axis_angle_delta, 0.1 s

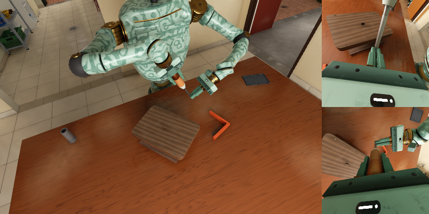R 419 -47 312, 0 42 -91, 0 91 42, 34. L 420 30 167, 0 -86 -50, -100 0 0, 2. Base. Camera 988 -296 840, -64 17 -75, 37 92 -11

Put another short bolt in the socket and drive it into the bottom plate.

right position: 0.0 0.1 -0.1; rotation: 0.89 0.38 0.25 0.3; gripper: 2.4
left position: 0.1 -0.3 0.6; rotation: -0.99 -0.13 -0.02 0.3; gripper: 0.4
base: 0.0 0.0 0.0
